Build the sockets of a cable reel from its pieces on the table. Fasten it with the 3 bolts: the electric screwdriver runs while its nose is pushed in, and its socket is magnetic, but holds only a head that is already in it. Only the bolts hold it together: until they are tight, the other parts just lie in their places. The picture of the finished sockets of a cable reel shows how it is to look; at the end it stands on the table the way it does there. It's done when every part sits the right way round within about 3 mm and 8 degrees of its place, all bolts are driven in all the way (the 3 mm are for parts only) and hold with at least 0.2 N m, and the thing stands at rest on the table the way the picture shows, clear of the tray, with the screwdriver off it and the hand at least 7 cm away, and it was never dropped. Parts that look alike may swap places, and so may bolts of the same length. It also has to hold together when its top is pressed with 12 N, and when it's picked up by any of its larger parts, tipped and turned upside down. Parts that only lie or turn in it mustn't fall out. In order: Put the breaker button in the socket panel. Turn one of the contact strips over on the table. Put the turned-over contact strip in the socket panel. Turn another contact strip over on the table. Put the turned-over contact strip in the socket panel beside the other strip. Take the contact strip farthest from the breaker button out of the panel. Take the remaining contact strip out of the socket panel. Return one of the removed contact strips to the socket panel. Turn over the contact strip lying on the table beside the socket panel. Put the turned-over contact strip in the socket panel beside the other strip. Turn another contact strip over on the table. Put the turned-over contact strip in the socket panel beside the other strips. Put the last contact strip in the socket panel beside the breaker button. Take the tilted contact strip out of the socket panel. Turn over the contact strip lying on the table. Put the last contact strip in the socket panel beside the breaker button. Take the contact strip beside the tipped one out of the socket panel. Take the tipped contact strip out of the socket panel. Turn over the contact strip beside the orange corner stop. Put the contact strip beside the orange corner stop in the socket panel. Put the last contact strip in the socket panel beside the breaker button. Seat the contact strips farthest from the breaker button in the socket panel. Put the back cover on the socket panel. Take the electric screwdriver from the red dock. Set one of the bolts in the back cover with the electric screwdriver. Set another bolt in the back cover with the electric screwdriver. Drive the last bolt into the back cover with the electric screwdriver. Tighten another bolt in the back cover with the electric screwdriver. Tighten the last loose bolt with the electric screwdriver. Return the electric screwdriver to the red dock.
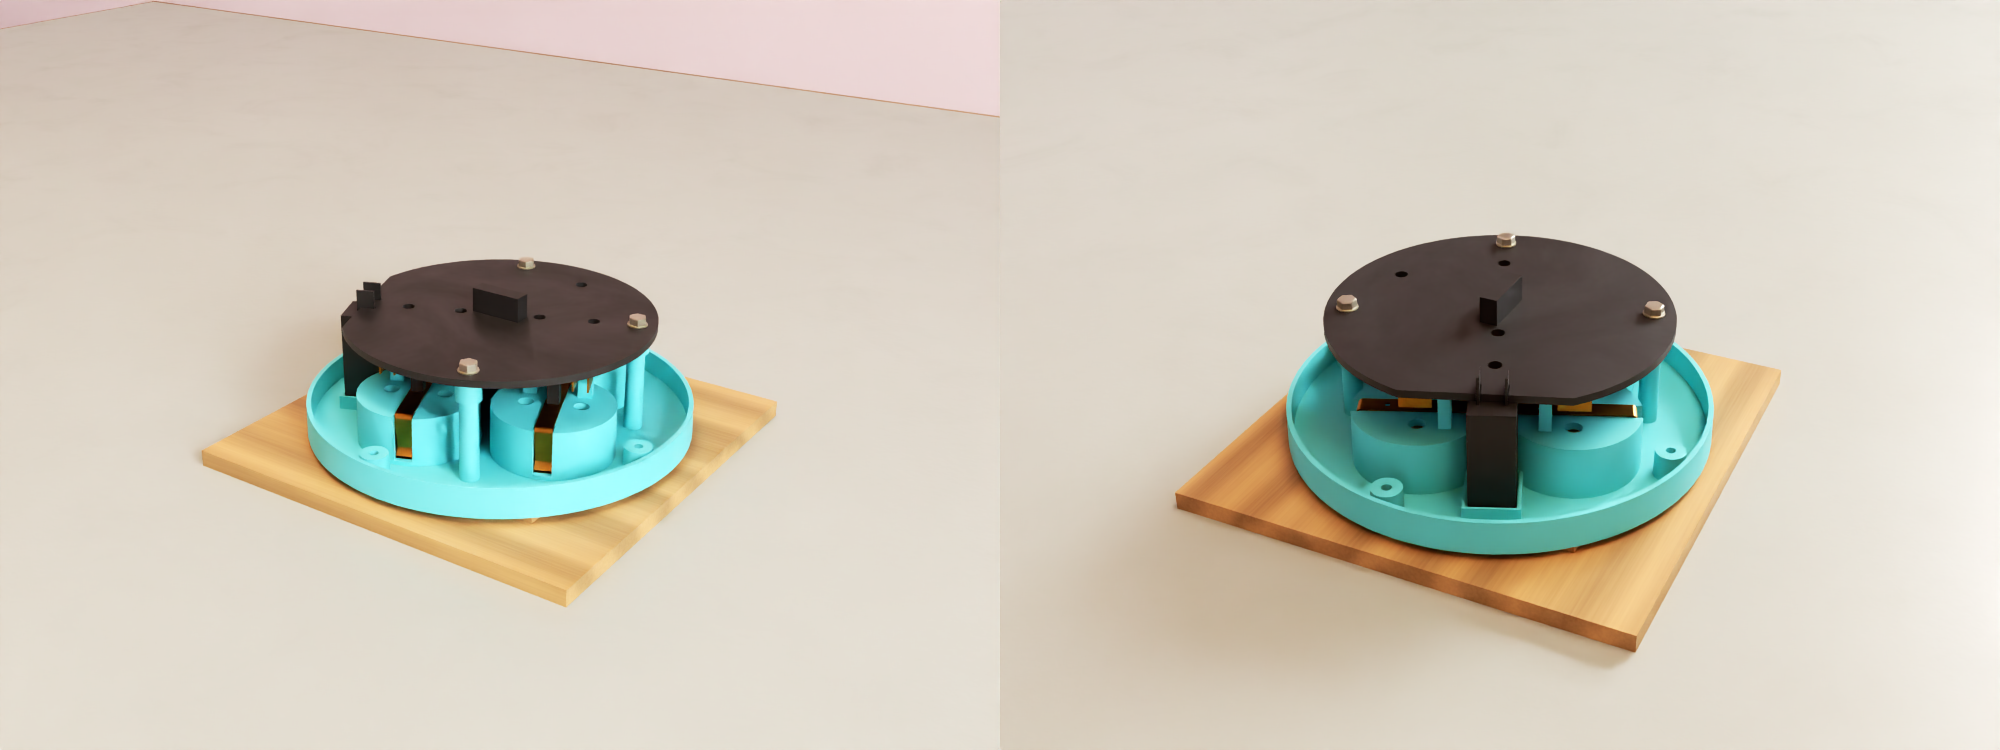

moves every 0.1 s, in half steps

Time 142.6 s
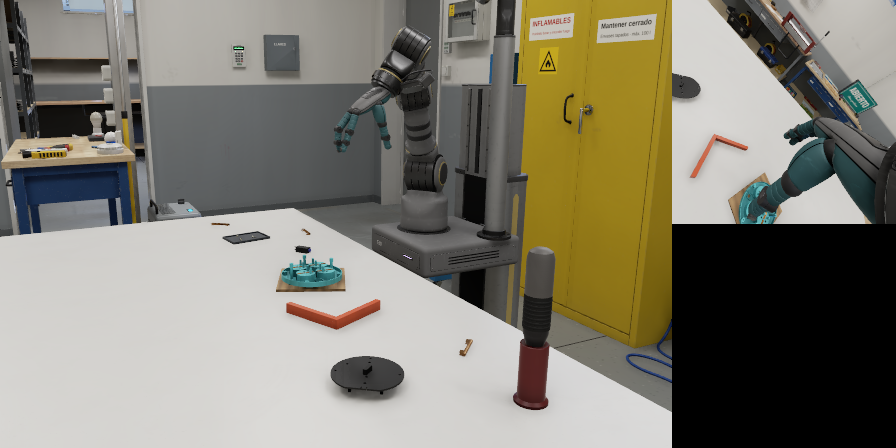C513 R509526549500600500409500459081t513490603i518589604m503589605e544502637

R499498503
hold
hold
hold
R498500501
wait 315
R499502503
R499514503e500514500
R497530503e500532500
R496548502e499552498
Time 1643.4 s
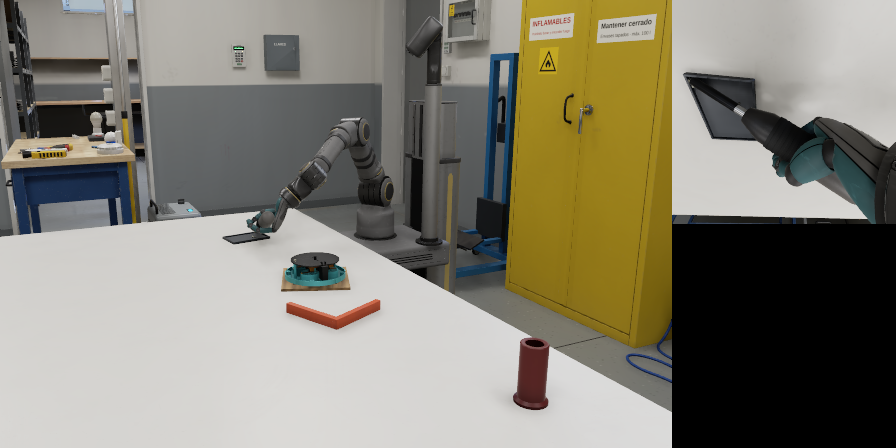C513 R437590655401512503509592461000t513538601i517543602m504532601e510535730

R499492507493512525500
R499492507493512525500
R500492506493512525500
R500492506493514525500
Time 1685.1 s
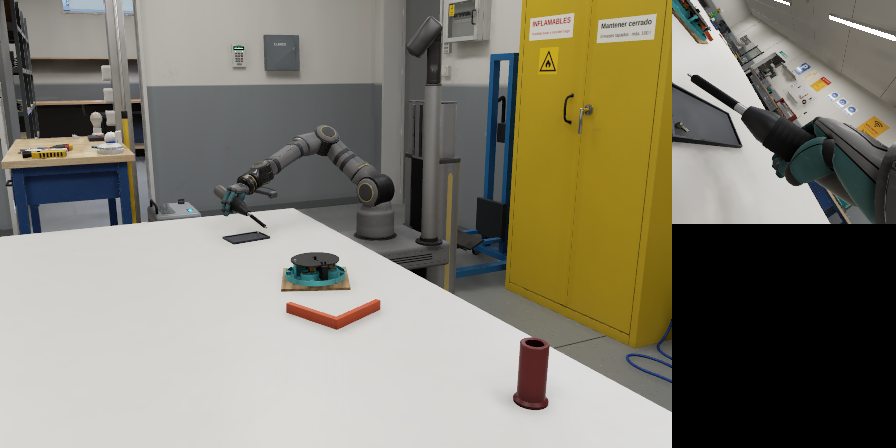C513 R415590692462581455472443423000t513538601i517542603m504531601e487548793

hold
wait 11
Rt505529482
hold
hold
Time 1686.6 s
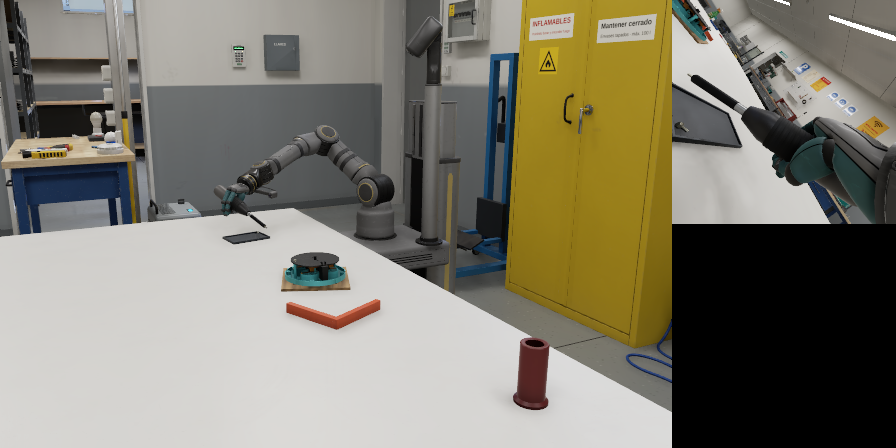C513 R415590692462581455472443423000t513538601i517543603m504531601e487548793

hold
hold
hold
hold
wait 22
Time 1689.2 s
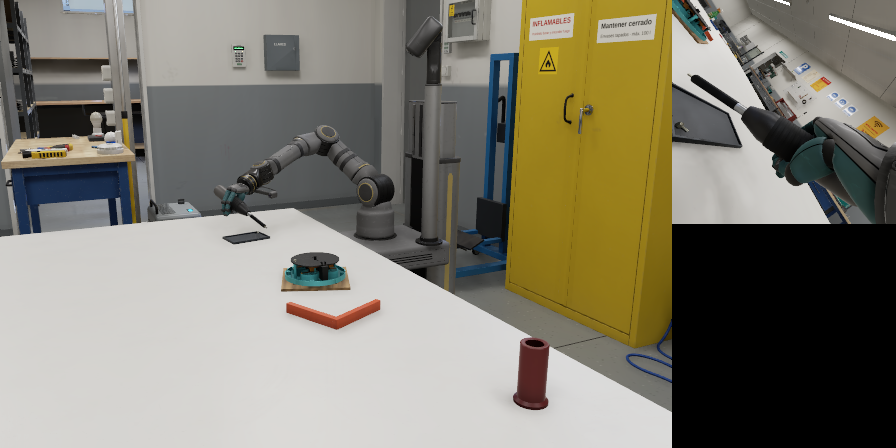C513 R415590692462581455472443423000t513538601i517543603m504531601e487548793

hold
hold
hold
hold
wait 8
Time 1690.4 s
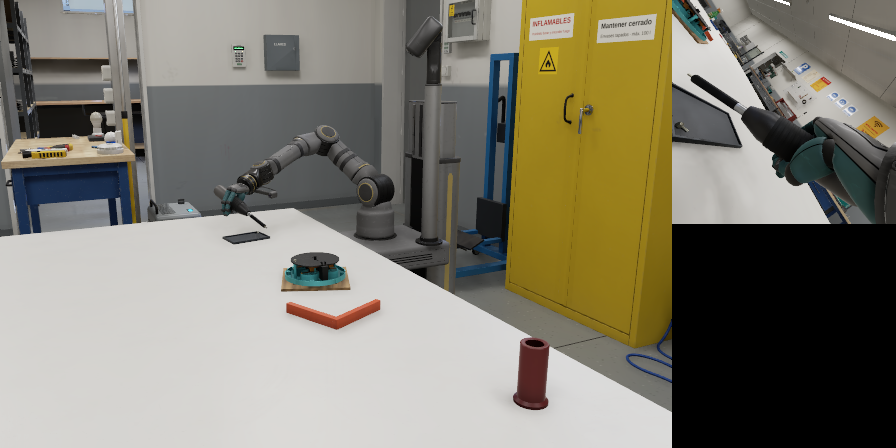C513 R415590692462581455472443423000t513538601i517543603m504531601e487548793

hold
hold
hold
hold
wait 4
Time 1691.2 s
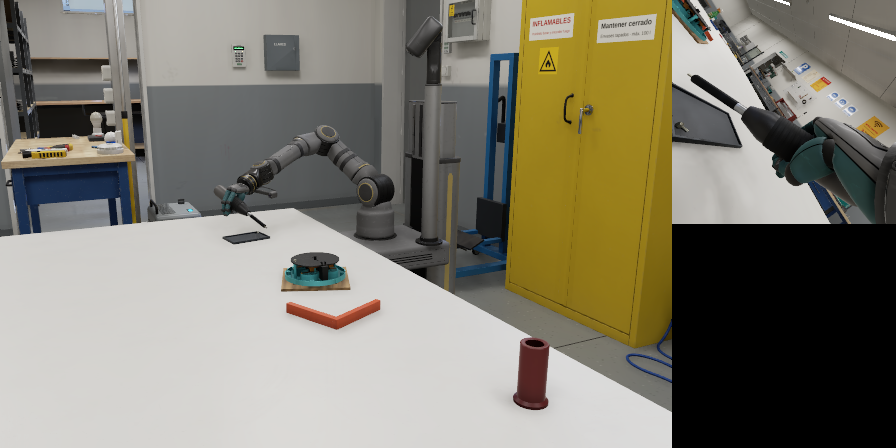C513 R415590692462581455472443423000t513538601i517543603m504531601e487548793

hold
hold
hold
hold
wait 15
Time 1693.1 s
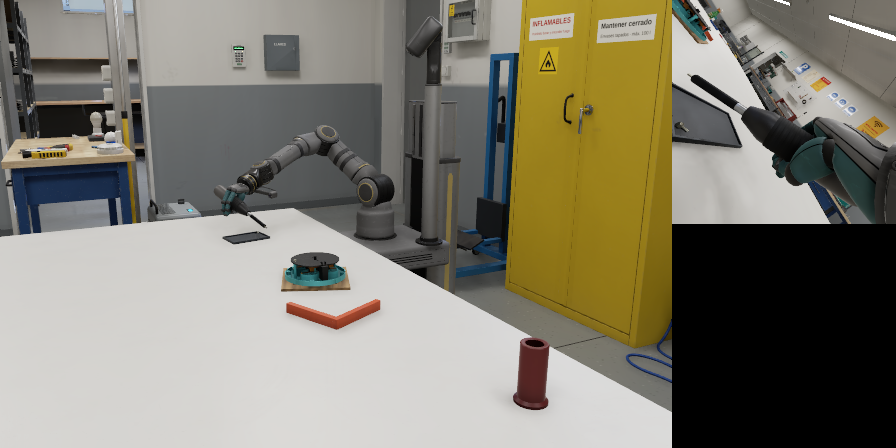C513 R415590692462581455472443423000t513538601i517543603m504531601e487548793

hold
hold
hold
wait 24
R501490502
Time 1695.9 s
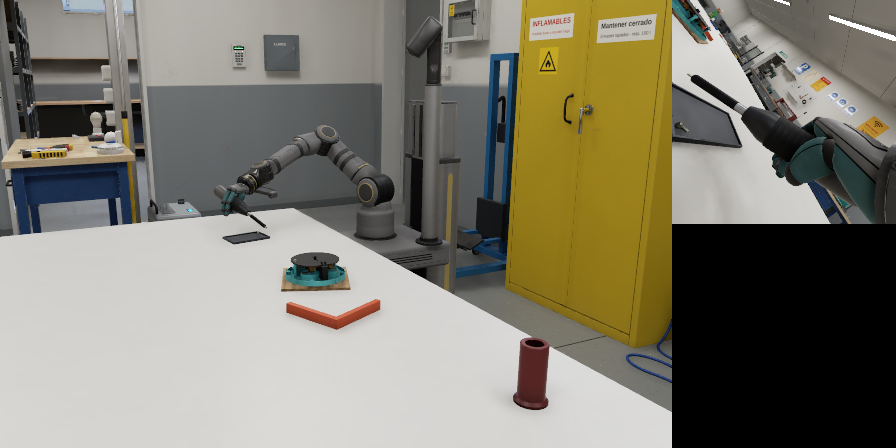C513 R415590692462581455472443423000t513538601i517543603m504531601e487548793

R501474502
R501450502
R501426502
R503410501
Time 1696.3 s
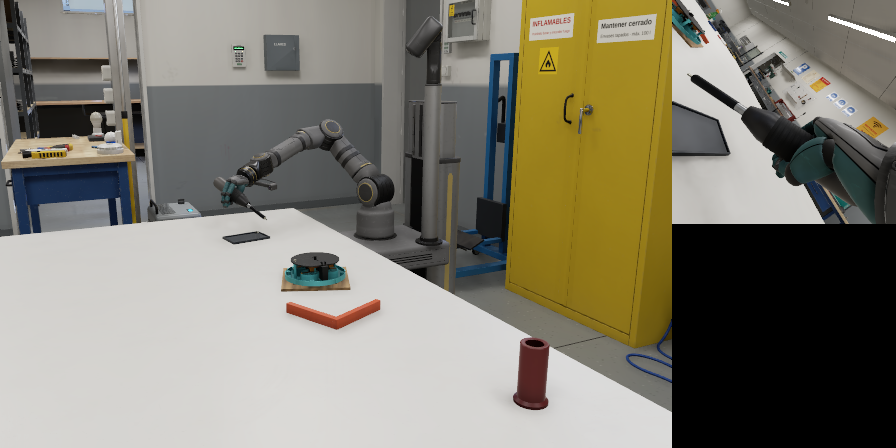C513 R414582693462581455472443423000t513538601i517543603m504531601e490543791

R503406501
R503416501
R501436502
R501458502
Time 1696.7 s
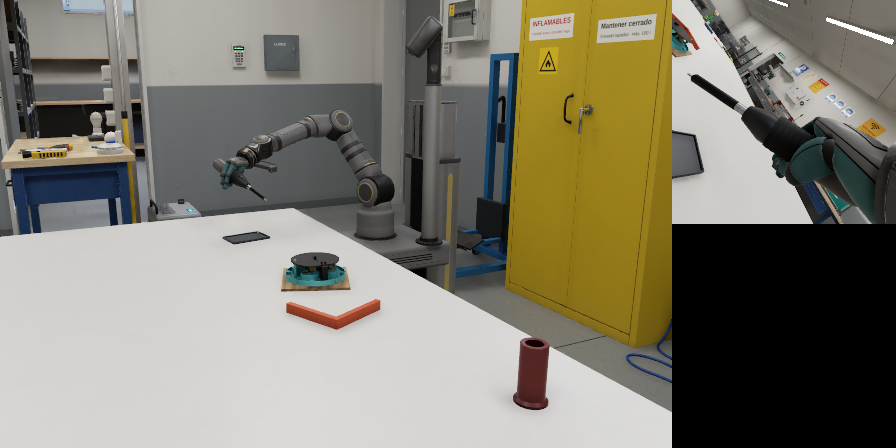C513 R415569693462581455472443422000t513538601i517542603m504531601e498534784

R501478502
hold
hold
hold
hold
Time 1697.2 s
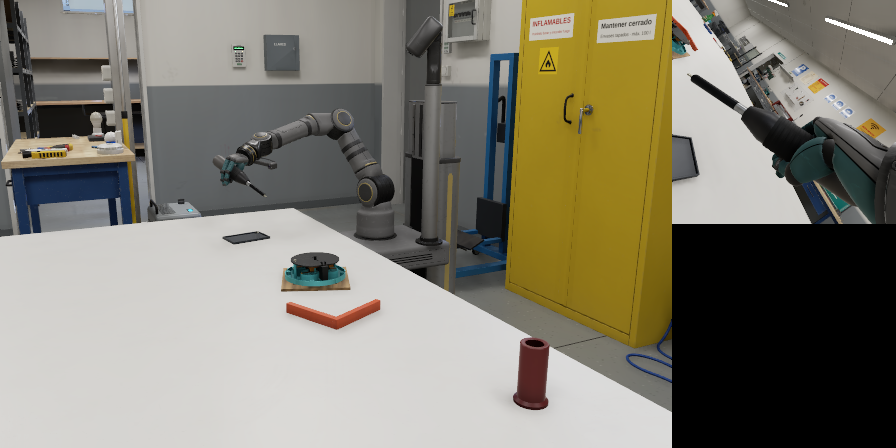C513 R415568693462581455472443423000t513538601i517542603m504531601e499533783

hold
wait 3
B500502500
B499507500
B497515500
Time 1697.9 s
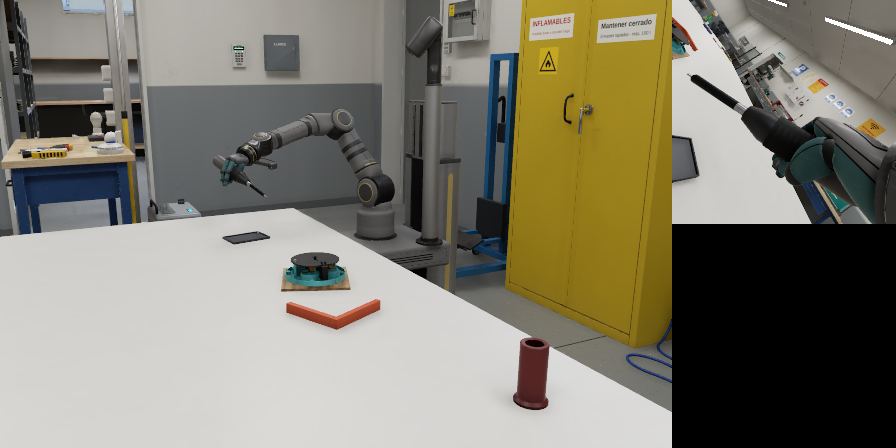C513 R415568692462581455472443423000t513538601i517542603m504531601e500533782

B495522500
B494529500
B493536500
B492542500
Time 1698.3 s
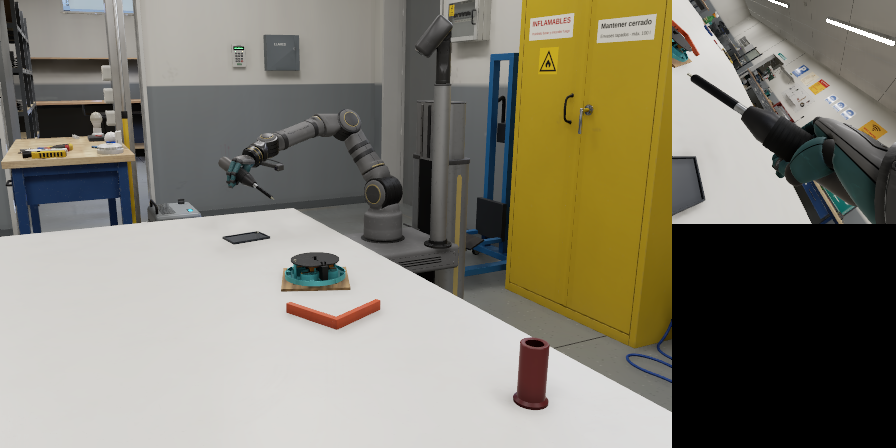C513 R422568682462581454472443423000t513538601i517542603m504531601e506533773

B491548500
B490553500
B489558501
B488562501
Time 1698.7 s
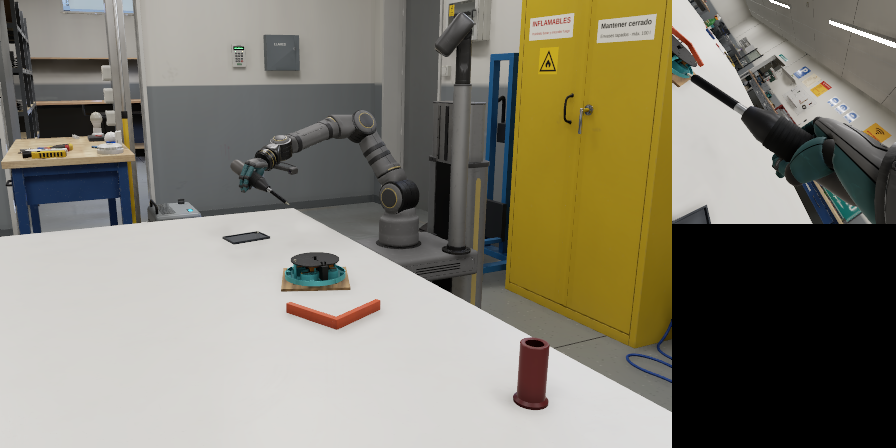C513 R434568664462581455472443423000t513538601i517542603m504531601e518533754

B487566500
B486569500
B486571500
B486573500
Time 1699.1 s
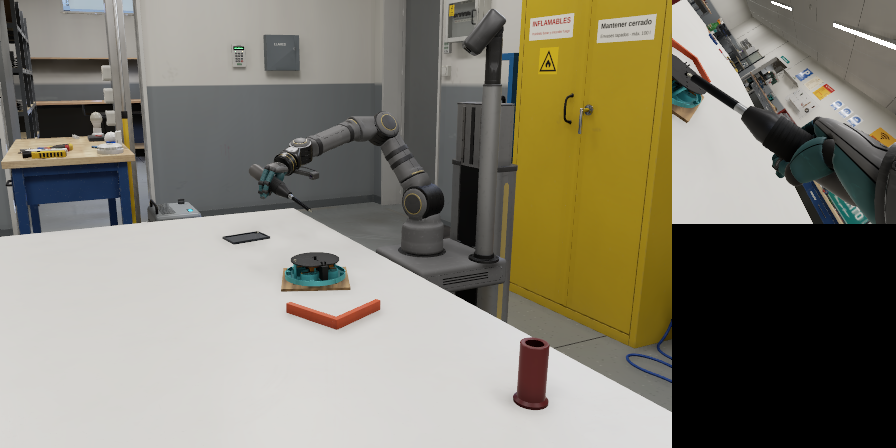C513 R451568640462581455472443423000t513538601i517542603m504531601e535533730

B486574500
B485575500
B485574500
B486573501
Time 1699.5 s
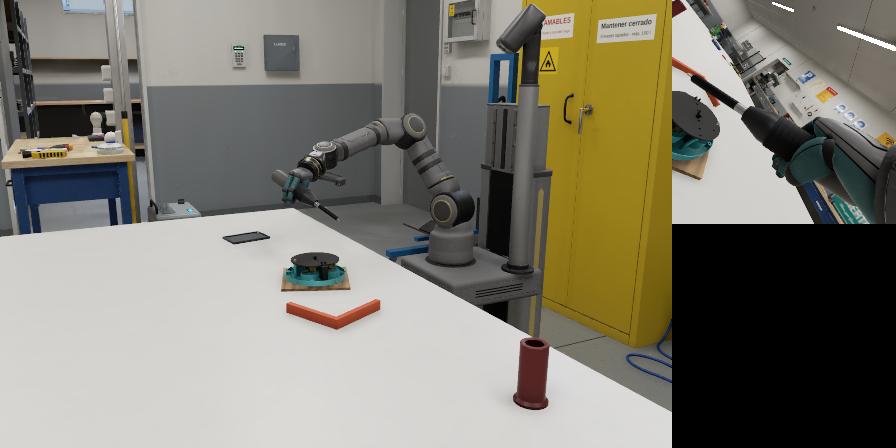C513 R468568613462581455472443422000t513538601i517542603m504531601e552533704

B487571501
B487568500
B487565500
B488561500
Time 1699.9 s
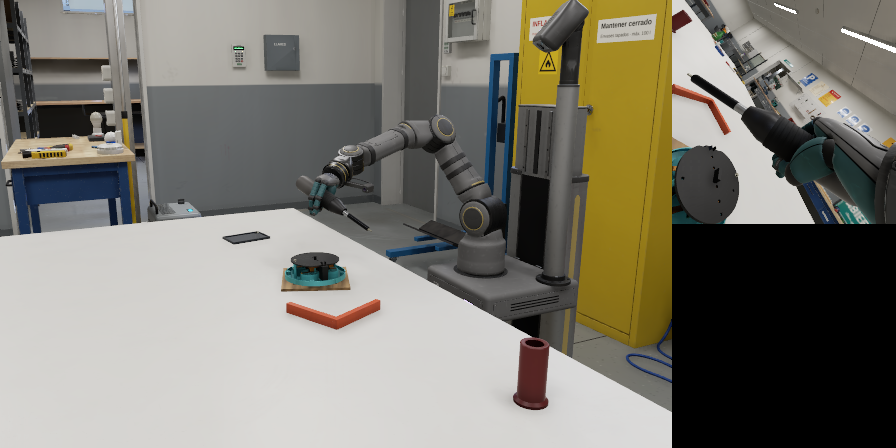C513 R485568589462581455472443422000t513538601i517542603m504531601e569533680

B489557500
B490551500
B491546500
B492540500
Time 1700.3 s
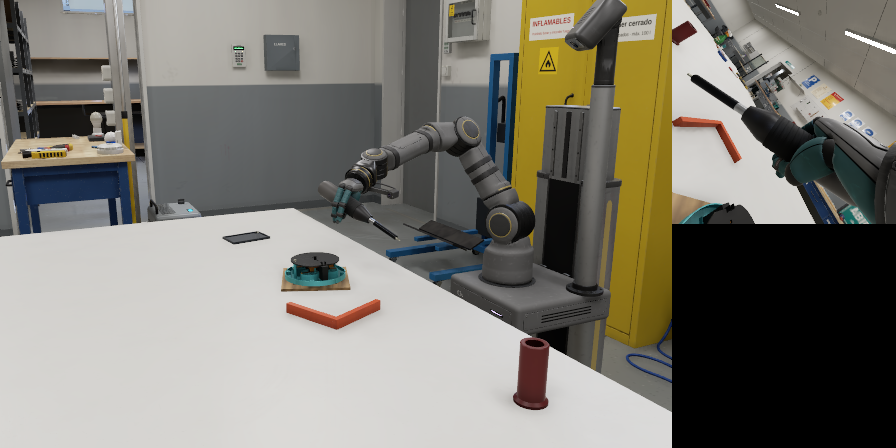C513 R497568570462581455472443422000t513538601i517542603m504531601e581533661

B493534500
B495527501
B496520500
B498513500
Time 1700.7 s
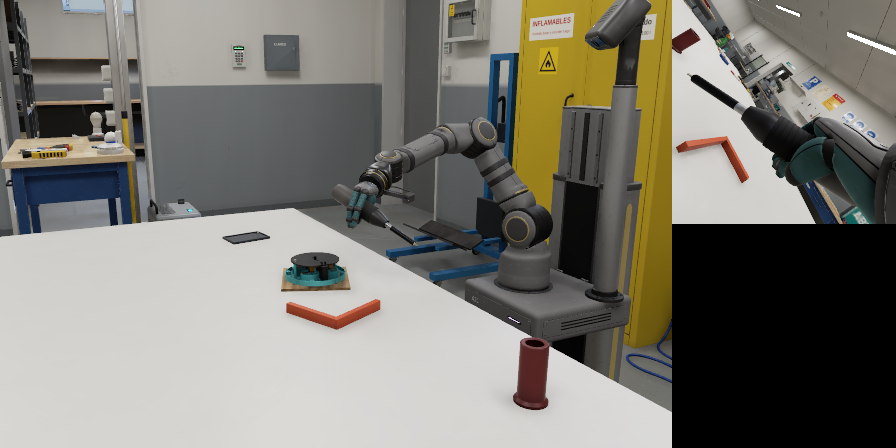C513 R504568560462581455472443422000t513538601i517543603m504531601e588533651

hold
hold
hold
hold
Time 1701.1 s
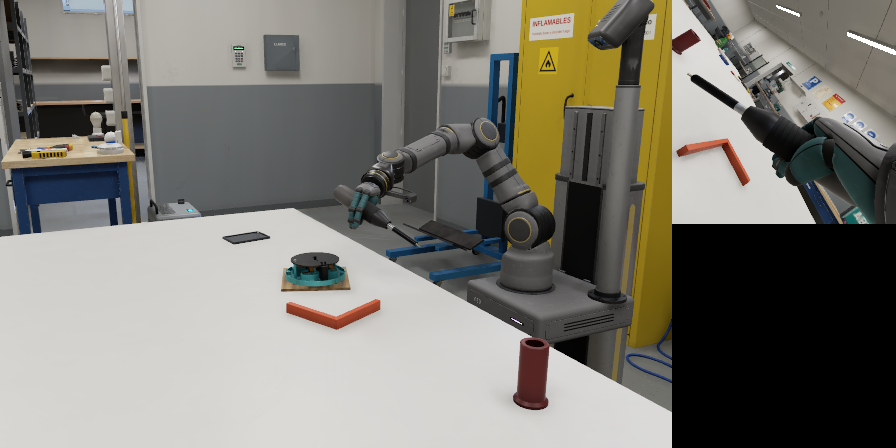C513 R505568559462581454472443422000t513538601i517542603m504531601e589533650

hold
hold
hold
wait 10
R496492506507504501500
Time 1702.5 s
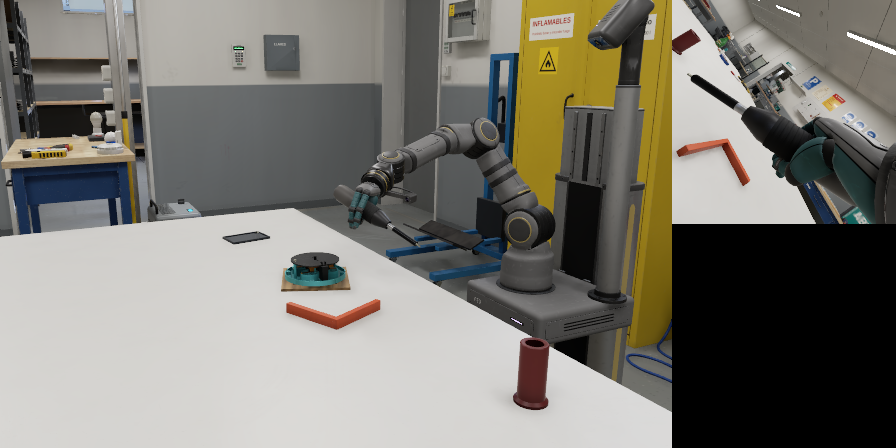C513 R505568559462581454472443422000t513538601i517542603m504531601e589533650

R493486514514508503500
R485478521528516506500
R481470527538522508500
R475462534548526513500
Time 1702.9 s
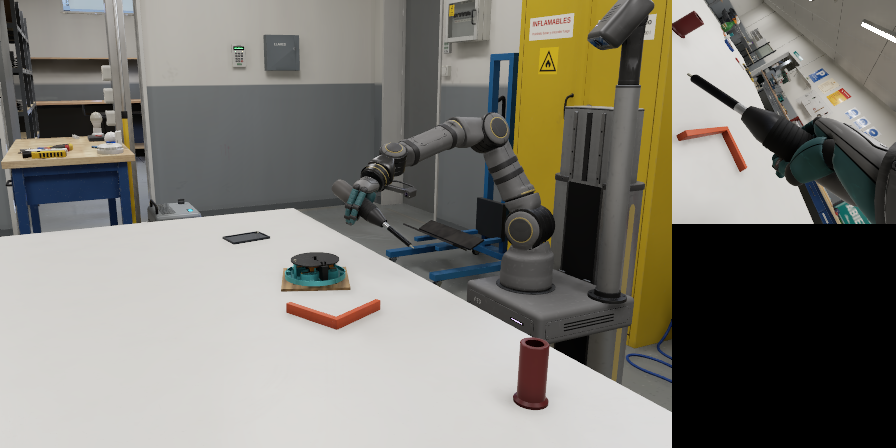C513 R502566562457584468468453418000t513538601i517543603m504531601e594528642

R475456538551528514500
R472450544554532515500
R471450544554532517500
R469448545556534516500
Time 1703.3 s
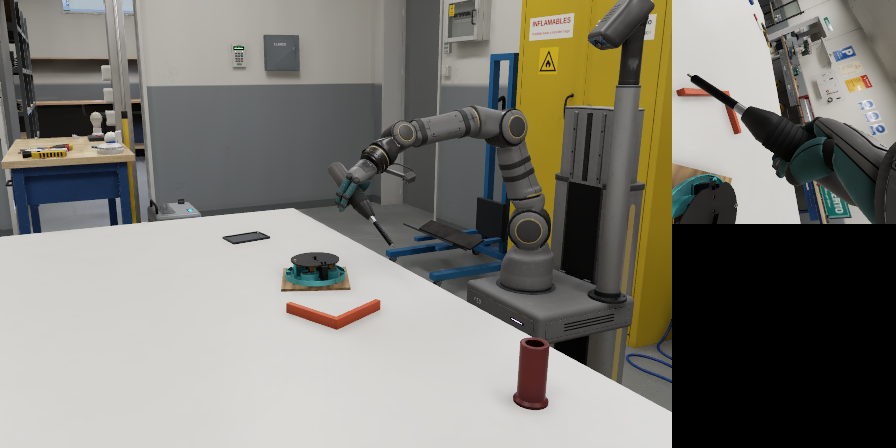C513 R498559570447585501458475413000t513538601i517543603m504531601e601525631

R466450544556534516500
R467450546556534516500
R465452547556534516500
R467458546556534516500
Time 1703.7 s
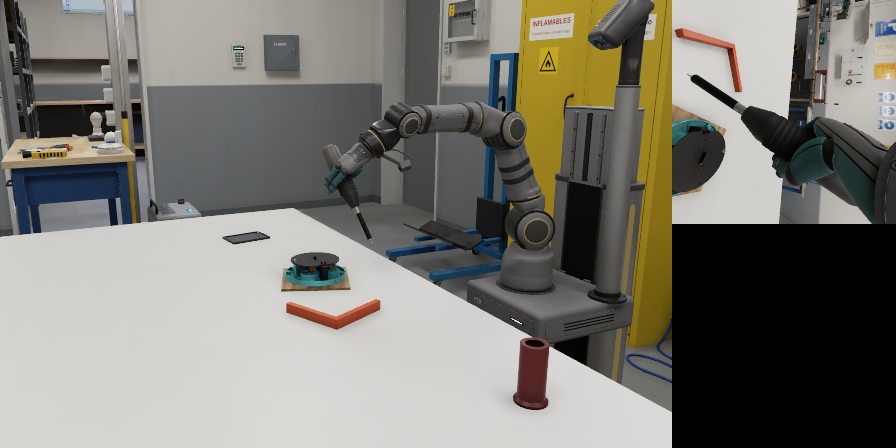C513 R492551578443574537443497418000t513538601i517543603m504531601e598526625

R467468541556532516500
R474492532552530516500
R481516523544526512500
R490530513532520511500
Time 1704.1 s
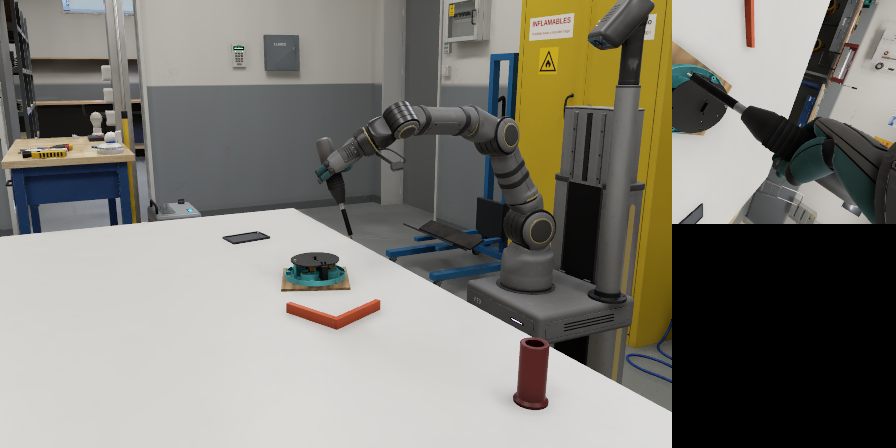C513 R487548585447554565429514431000t513538601i517543603m504531601e592529620

R498530505522512506500
R501520502
hold
hold
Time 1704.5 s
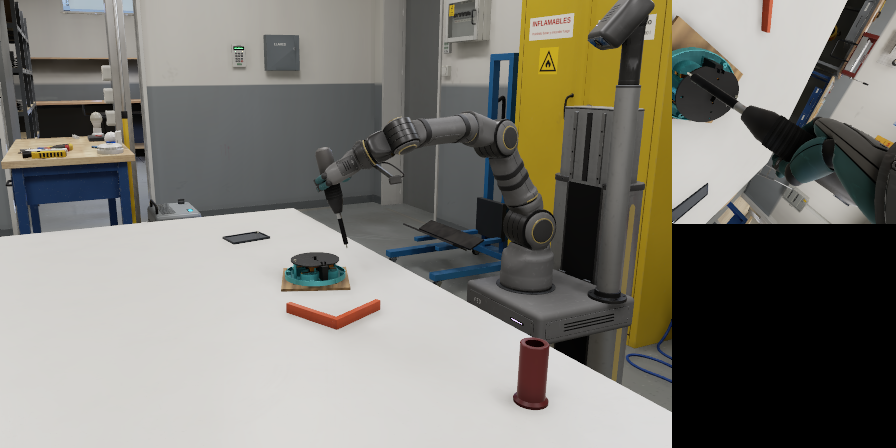C513 R487552586449546573425518436000t513538601i517543603m504531601e591530618

hold
hold
hold
hold
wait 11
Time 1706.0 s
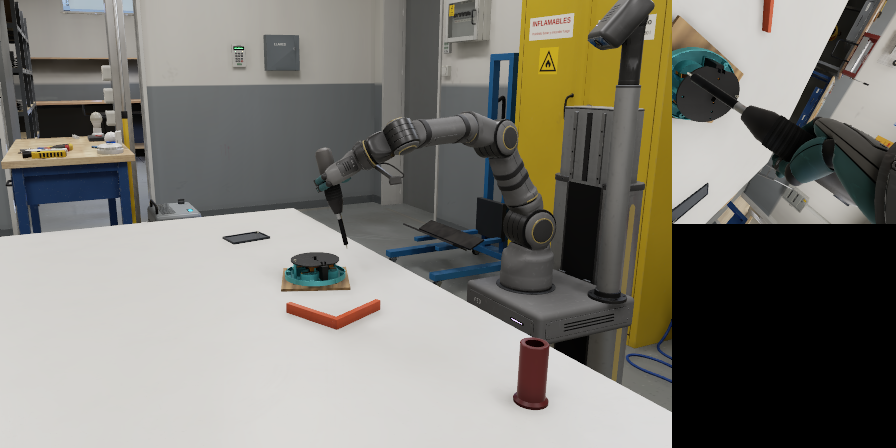C513 R487552586449545573425519436000t513538601i517543603m504531601e591530618

hold
hold
hold
hold
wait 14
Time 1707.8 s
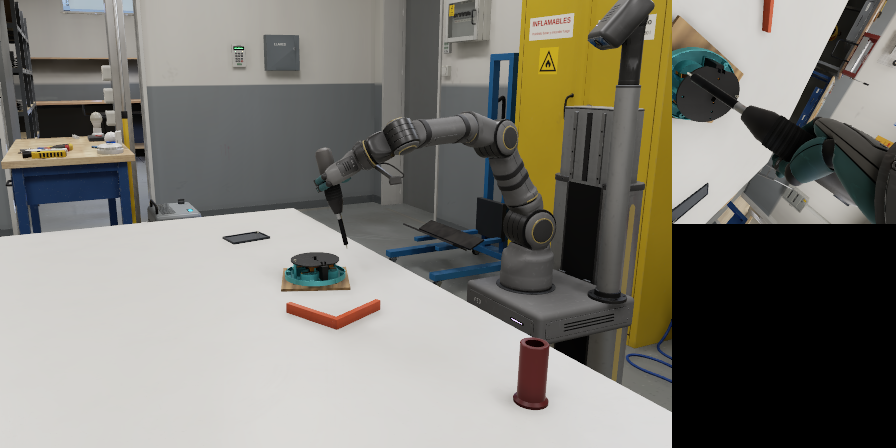C513 R487552586449545573425519436000t513538601i517543603m504531601e591530618

hold
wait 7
R499500507499500503500
R497504514498502505500
R495506526500502511500
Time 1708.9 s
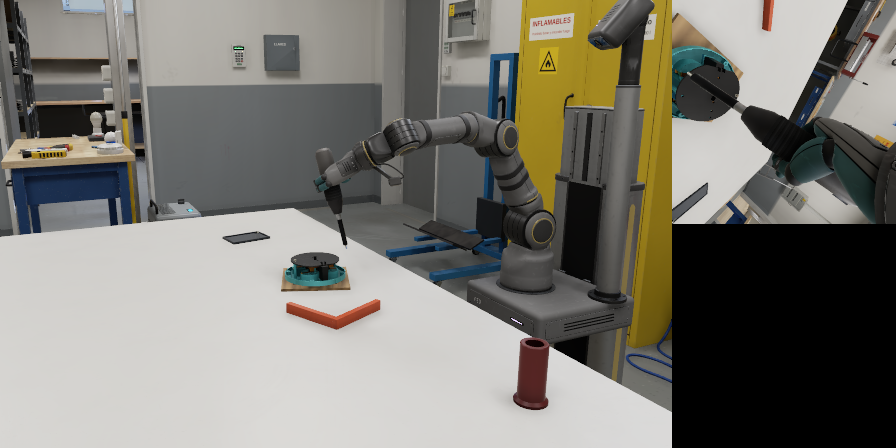C513 R487553587448545573425518436000t513538601i517543603m504531601e592529618

R496510532499500513500
R495512535502500514500
R494514533502500514500
R491516525500500511500
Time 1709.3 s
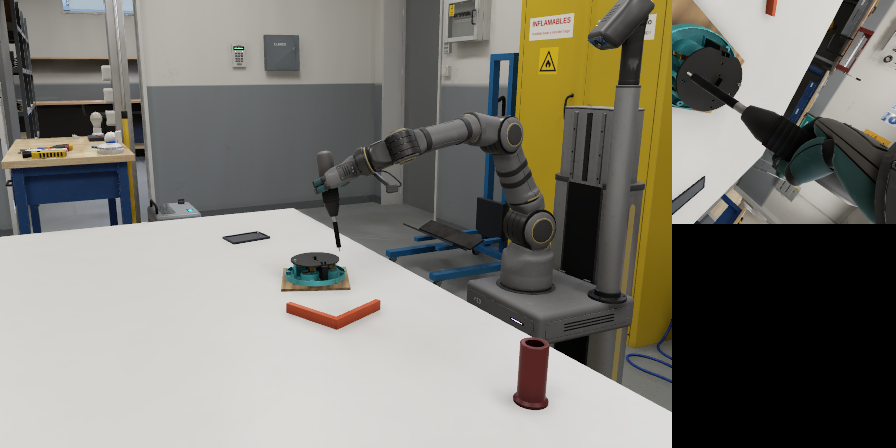C513 R485555592445540574423512437000t513538601i517543603m504531601e595528620

R492516516
R492512507
hold
hold
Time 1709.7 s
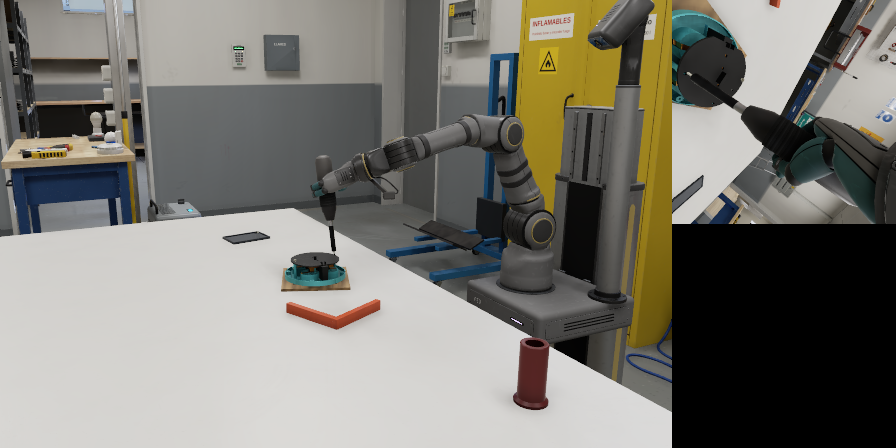C513 R484557594444538574423509437000t513538601i517543603m504531601e595527620

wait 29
R501498502
R500498504
R500498506
hold
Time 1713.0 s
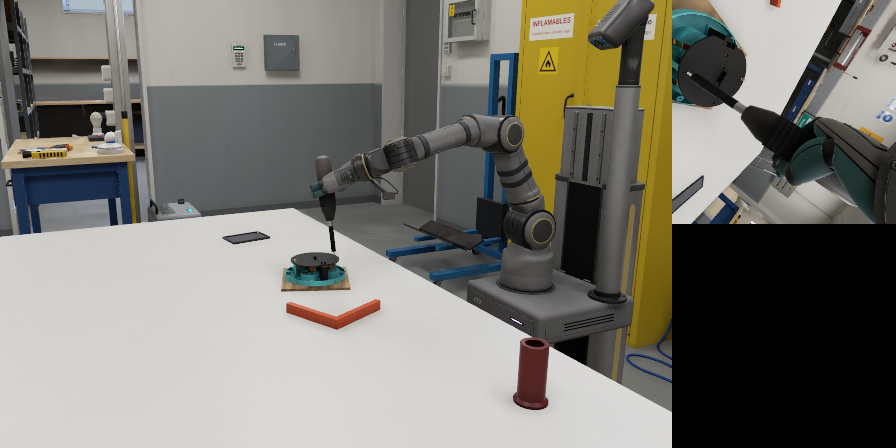C513 R484557594444538573423509437000t513538601i517543603m504531601e595527621

R500500504
hold
R499502503
hold
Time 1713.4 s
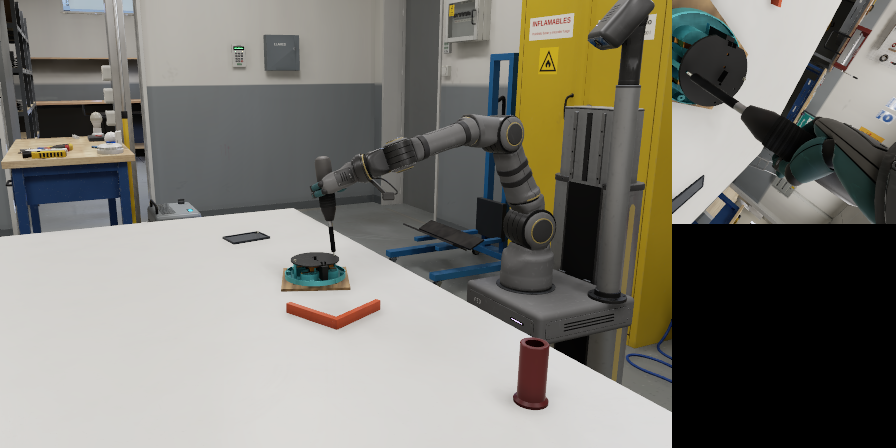C513 R484558595444538573423509437000t513538601i517543603m504531601e595527621

R501502502
hold
R501500502
R501500502
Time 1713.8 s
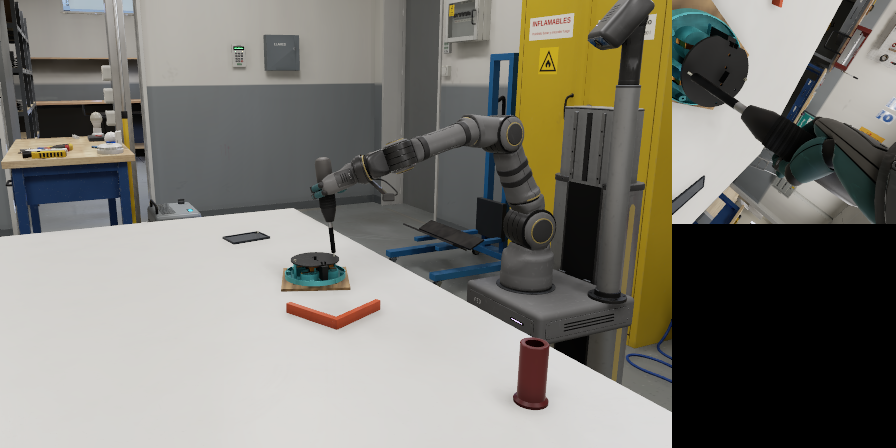C513 R484558595444538573423509437000t513538601i517543603m504531601e595527621

R501502502
R501502502500500500500
hold
R500500500
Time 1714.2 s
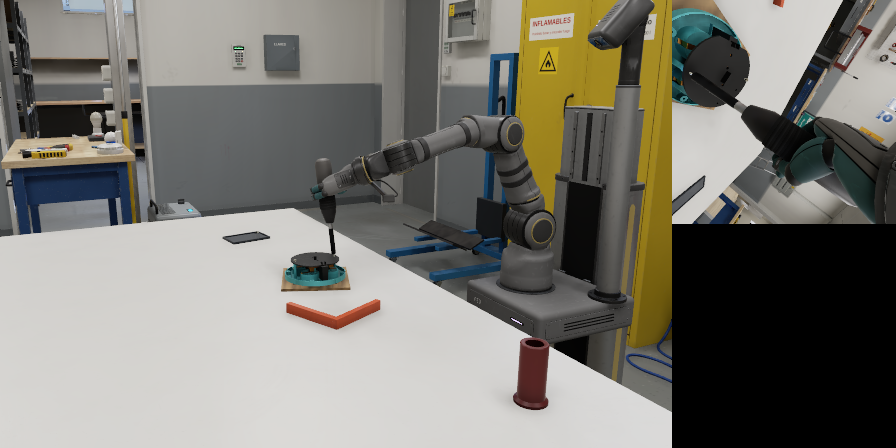C513 R484559595444538574423509437000t513538601i517543603m504531601e596527621

R500500500
hold
R500502500
hold
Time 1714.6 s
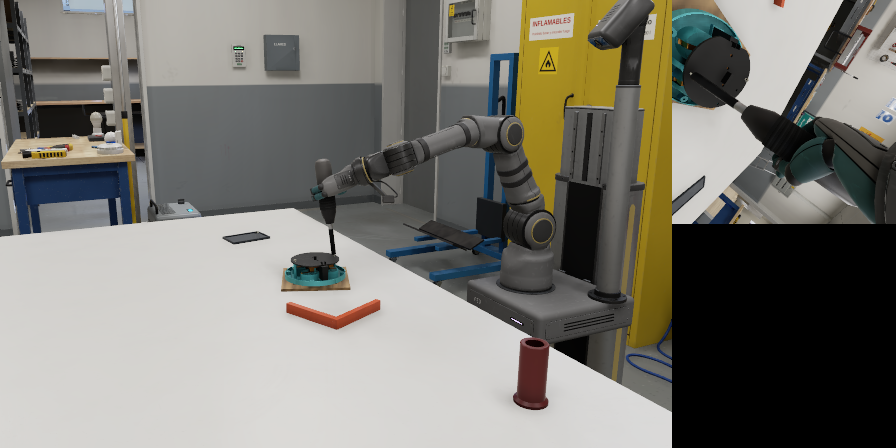C513 R484559595444538574423509437000t513538601i517543603m504531601e595527621

hold
hold
hold
R500498500
hold
hold
hold
R501498502
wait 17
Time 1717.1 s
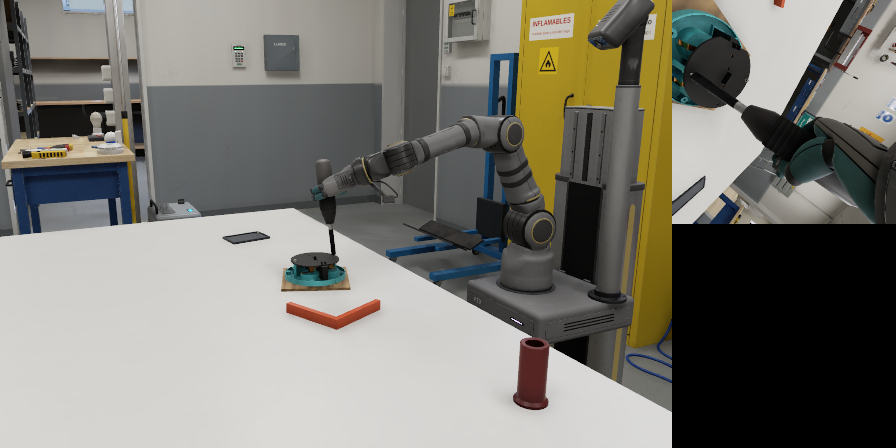C513 R484559595444538574423509437000t513538601i517543603m504531601e595527621

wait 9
R500496500
hold
R501494502
R502496504
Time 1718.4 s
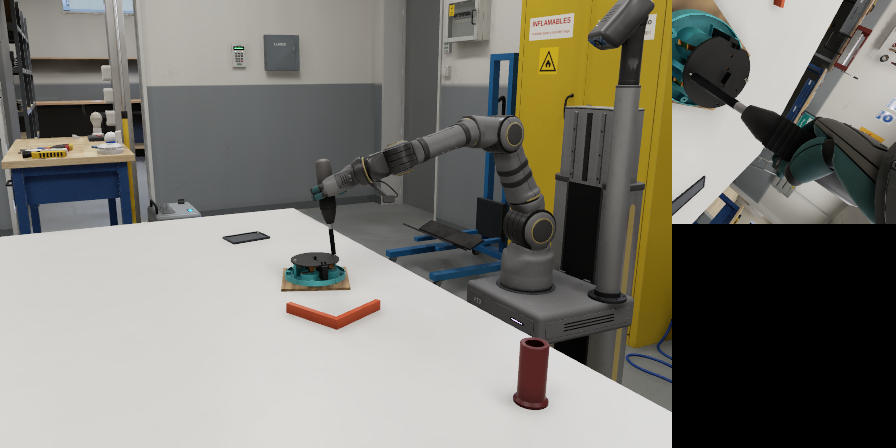C513 R484559595444538574423509437000t513538601i517543603m504531601e595527621

hold
hold
R501500502
R501504502
R501506502
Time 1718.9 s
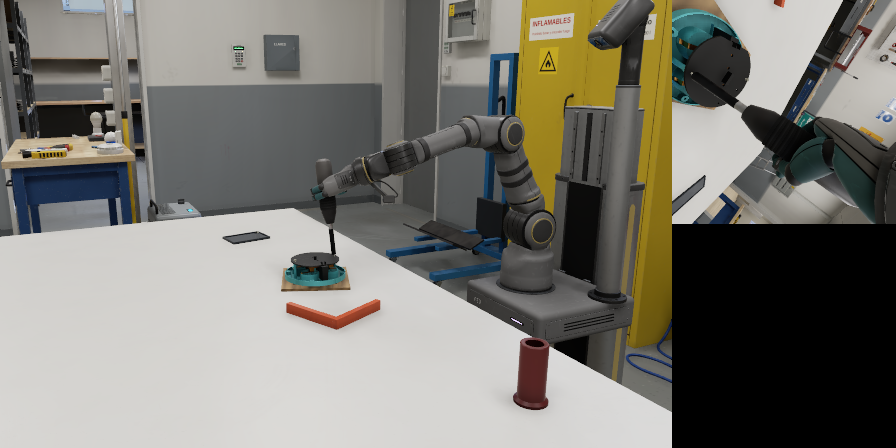C513 R484559595444538574423509437000t513538601i517543603m504531601e596527621

R501508502
R501510502
R500510500
R500508500t506528483
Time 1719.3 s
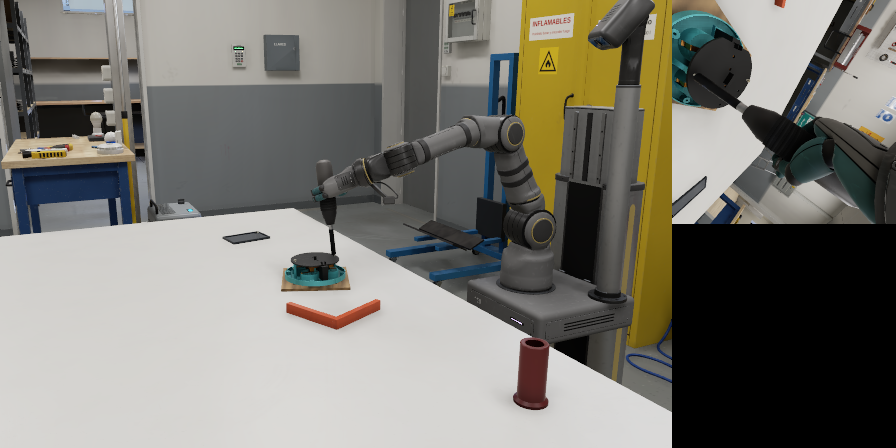C513 R484560595444538573423509437000t513538601i517543603m504531601e596527621

hold
R502506499501500502500
R506504500502500506500
R512502497502500510500
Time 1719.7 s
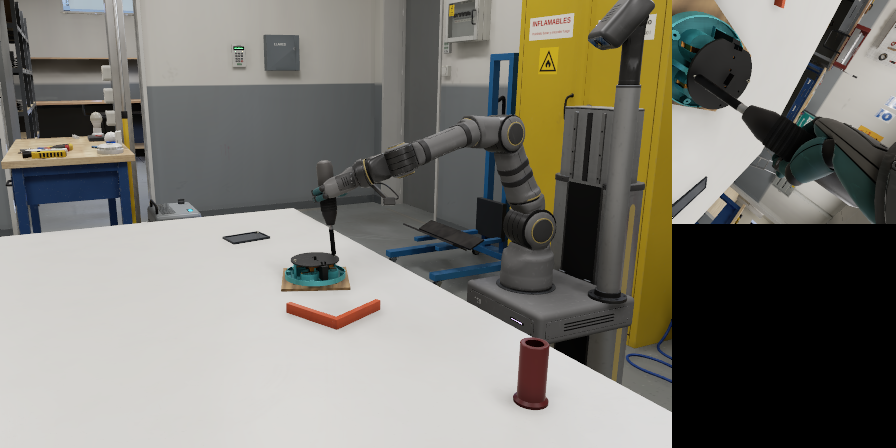C513 R485560595444538573423508437000t513538601i517543603m504531601e596527621

R514502498503498512500
R516502496503498514500
R514502497503500514500
R509502496
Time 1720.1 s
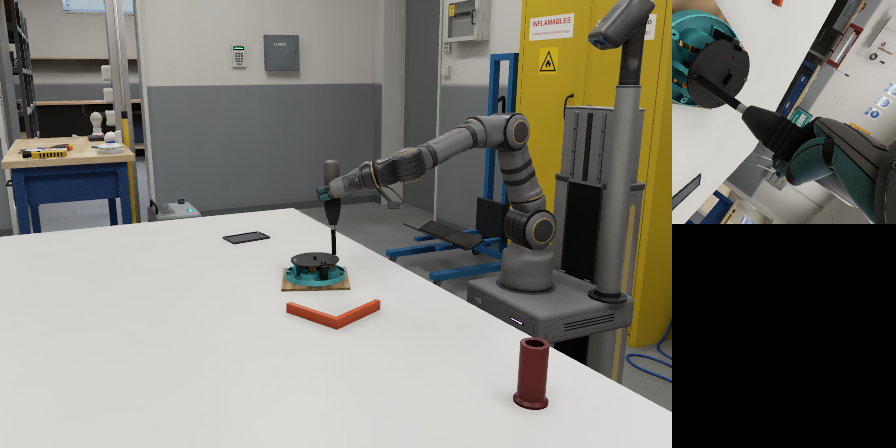C513 R487559595441533573423502436000t513538601i517543603m504531601e599526621

R504504498502500506500
hold
hold
hold
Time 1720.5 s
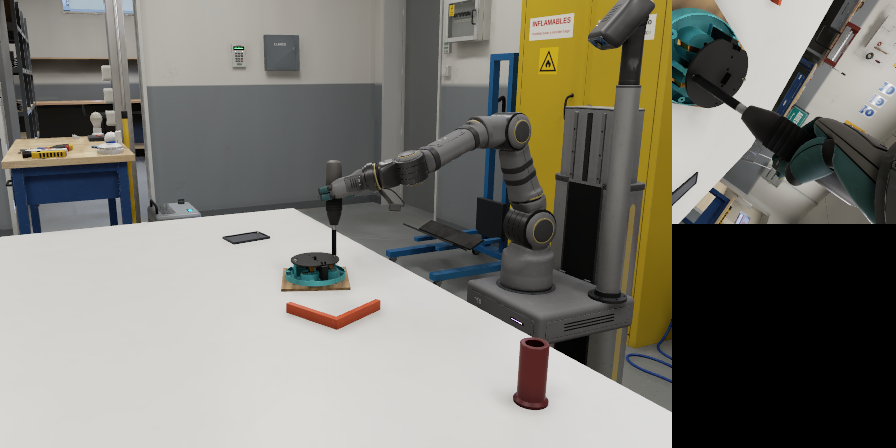C513 R488559595440531574423501436000t513538601i517543603m504531601e600526621

hold
R500502500
R499500503
R499496503
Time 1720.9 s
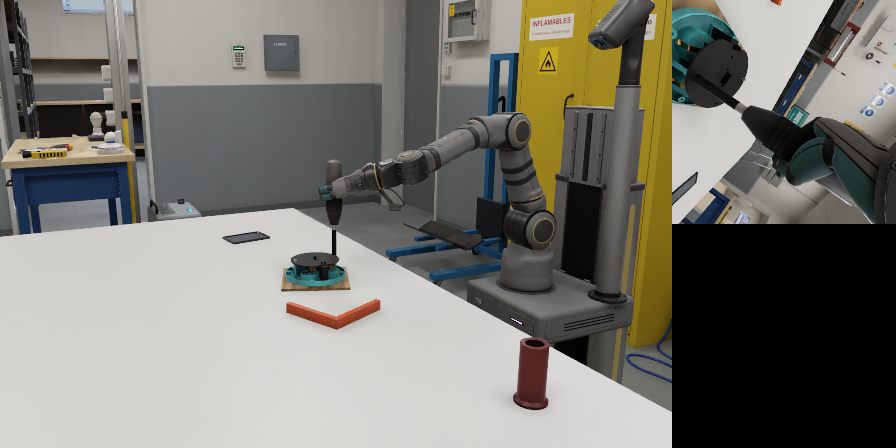C513 R488559595440531574423501436000t513538601i517543603m504531601e600526621

R497496503
R498496501
hold
hold
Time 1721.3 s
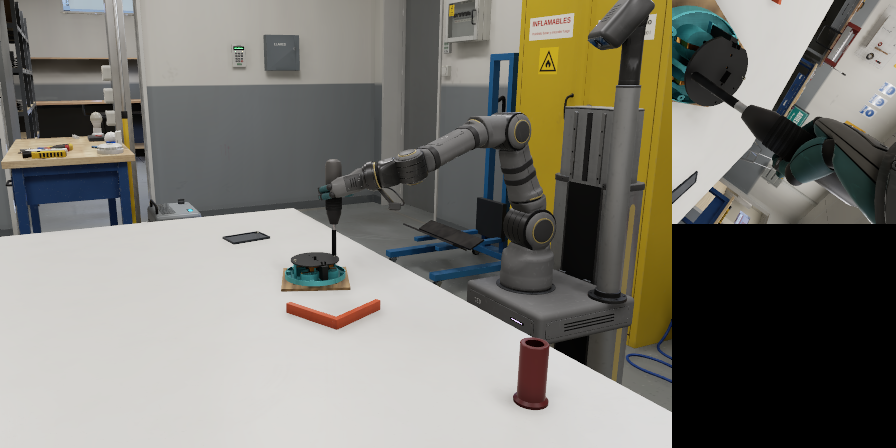C513 R488558595440531574423501437000t514538601i517543603m504531601e600526621

hold
hold
hold
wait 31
R498500501499500498500
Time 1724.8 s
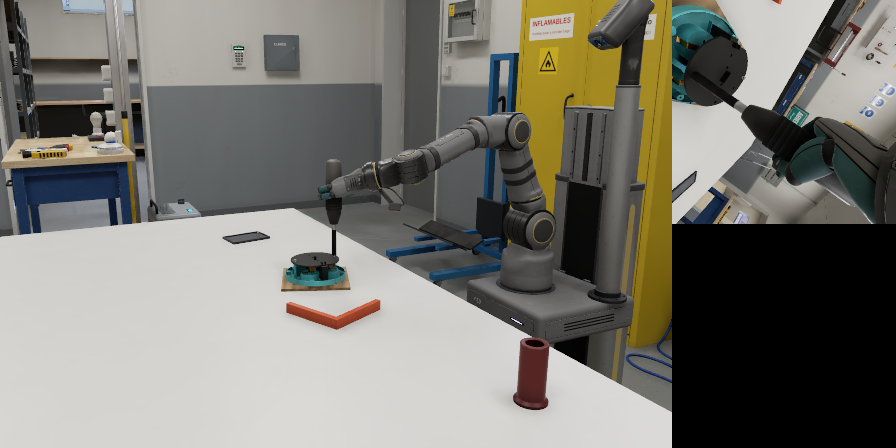C513 R488558595440531574423501436000t514538601i517543603m504531601e600526621

R493500503500500494500
R486502503498500490500
R479502502498500484500
R477504501498500479500
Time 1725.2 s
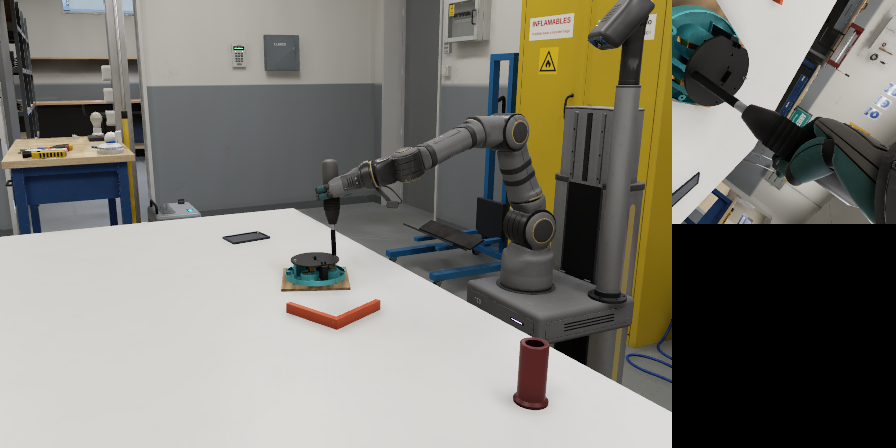C513 R486559595441534574423504437000t514538601i517543603m504531601e598526621

R474506500497500476500
R473508502498500475500
R471510503498500473500
R472510505498500473500
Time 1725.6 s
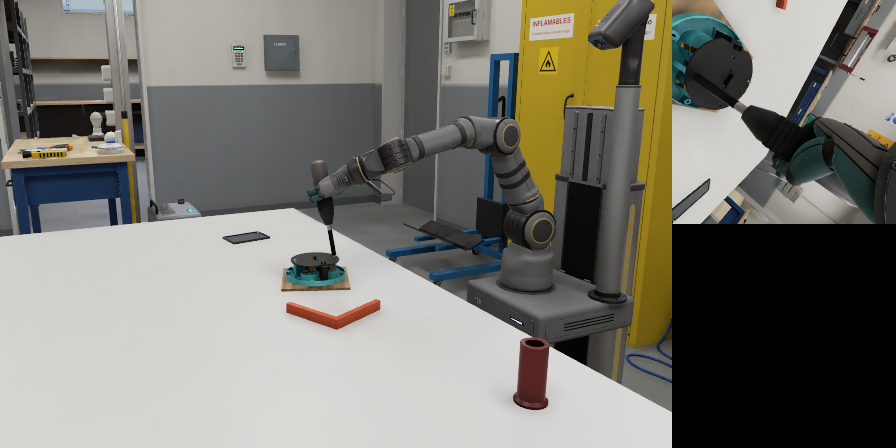C513 R482560595447542574424515437000t514538601i517543603m504531601e592529620

R470510506496498474500
R470510506497498476500
R472510505497500477500
R476510503498500479500
